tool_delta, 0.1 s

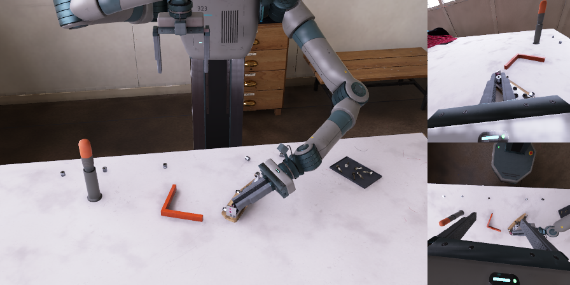R -97 642 1319, 0 100 0, 100 0 1, 128. L 68 980 1091, -84 34 -42, -45 0 89, 15. Base. Camera 1032, 0 57 82, 100 1 0

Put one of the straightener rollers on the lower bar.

R500500500 L493500502500500500498 B500500500
